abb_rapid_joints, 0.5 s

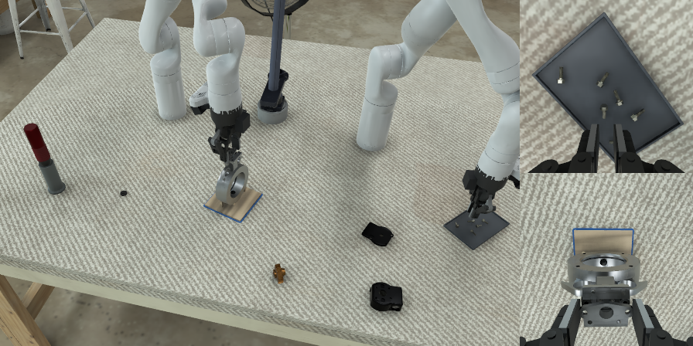R joints 55 27 22 94 -13 61 -135, 400 -24 194, -3 2 -100, -96 28 4, 46. L joints -23 35 31 118 -31 35 -24, 335 603 61, 1 0 -100, 99 17 1, 13. Camera 1250 253 989, -69 -16 -70, -23 97 0
T_ROB_R: MoveAbsJ [55.0,27.3,21.6,94.4,-13.4,61.3,-135.2], vmax, fine, tool0;
T_ROB_R: g_MoveTo 46.5;
T_ROB_L: MoveAbsJ [-23.0,35.2,31.2,117.7,-31.4,35.3,-23.7], vmax, fine, tool0;
T_ROB_L: g_MoveTo 13.1;

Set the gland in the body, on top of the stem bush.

T_ROB_R: MoveAbsJ [54.9,27.7,21.5,94.8,-13.6,60.6,-135.1], vmax, fine, tool0;
T_ROB_R: g_MoveTo 38.8;
